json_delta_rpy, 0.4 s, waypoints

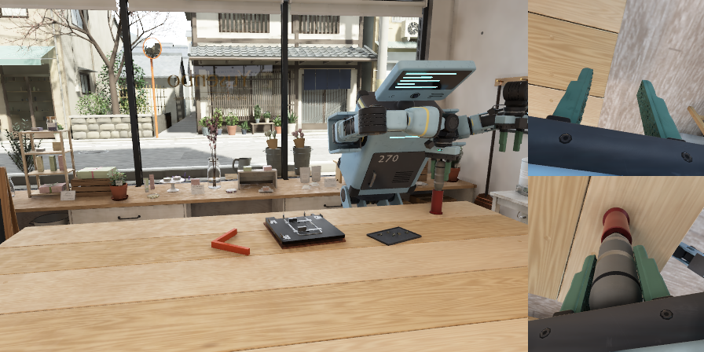R 367 30 907, 0 0 -100, -82 -58 0, 37. L 429 259 1019, 0 0 -100, 0 100 0, 48. Base. Camera 1577 -833 1201, -97 14 -21, 15 99 -1

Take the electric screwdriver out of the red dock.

{"right": {"position": {"x": 0.0, "y": 0.0, "z": 60.0}, "rotation": {"roll": 0.5, "pitch": -0.1, "yaw": 0.0}, "grip": 0.24}, "left": {"position": {"x": 42.5, "y": 14.0, "z": -50.0}, "rotation": {"roll": -0.1, "pitch": 0.0, "yaw": 0.0}, "grip": 0.58}, "base": {"forward": 0.0, "left": 0.3, "turn_left": 0.0}}
